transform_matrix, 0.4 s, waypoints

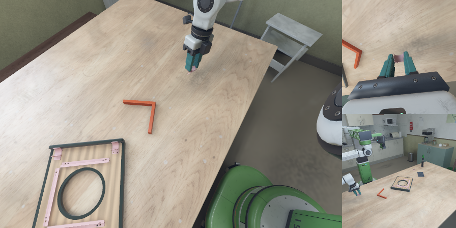R 645 -275 93, 2 17 -99, -31 -94 -17, 28. Base. Head -57 63. Camera 476 142 544, 24 -38 -89, -84 -54 0
matrix: 0.951 -0.308 0.019 0.645 -0.307 -0.937 0.170 -0.275 -0.035 -0.167 -0.985 0.093; gripper: 0.028
base: 0.000 0.000 0.000
head: -1.000 1.104

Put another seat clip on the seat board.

matrix: 0.945 0.312 -0.097 0.691 0.317 -0.947 0.052 -0.184 -0.076 -0.080 -0.994 0.093; gripper: 0.023
